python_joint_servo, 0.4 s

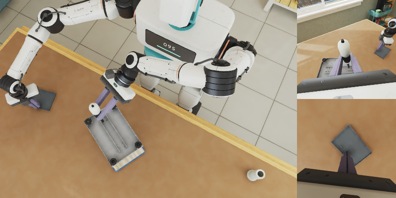R joints 80 54 -94 55 -88 77 128, 539 -493 20, 0 0 -100, -81 59 0, 2. L joints 133 -4 -112 110 -113 59 108, 470 -128 279, 74 -27 -62, -34 -94 -1, 29. Torso joints 317. Base. Camera 624 176 1220, -30 -16 -94, -49 87 0
right.servo_j([1.397, 0.940, -1.638, 0.962, -1.536, 1.343, 2.227])
right.gripper.move(0.002)
left.servo_j([2.318, -0.063, -1.949, 1.918, -1.966, 1.035, 1.876])
left.gripper.move(0.029)
torso.move(0.317)
base.move(0.000, 0.000, 0.000)

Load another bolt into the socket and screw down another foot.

right.servo_j([1.392, 0.973, -1.636, 0.981, -1.536, 1.338, 2.212])
right.gripper.move(0.006)
left.servo_j([2.307, -0.068, -1.959, 1.919, -1.987, 1.036, 1.892])
left.gripper.move(0.000)
